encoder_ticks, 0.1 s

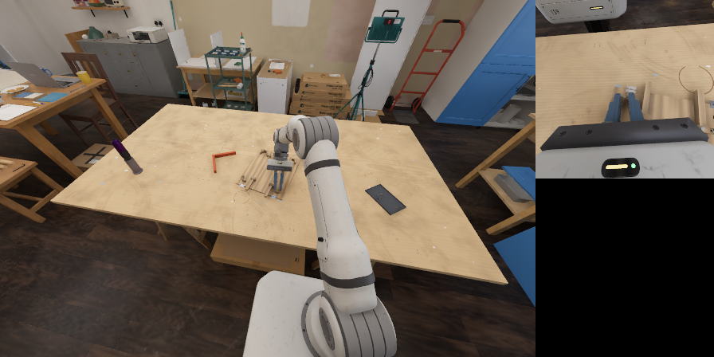R joints -20 55 75 11 93 13, 521 213 44, -70 -5 -72, -5 100 -1, 13. Torso joints 405. Base. Head 10 48. Camera 1 164 675, 66 12 -74, 18 -98 0
1822,2673,2906,2174,3107,2200,13,405,0,0,2048,2167,2593

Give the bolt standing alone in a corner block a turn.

1822,2671,2906,2174,3108,2200,13,405,0,0,2048,2167,2593
